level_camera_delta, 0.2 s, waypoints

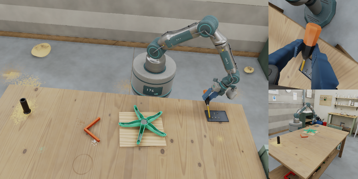R 595 1235 1189, -43 90 2, 89 42 15, 31. Base. Camera 1283, 4 70 71, 100 -6 0

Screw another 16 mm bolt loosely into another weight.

R501489503501500500491 B500500500
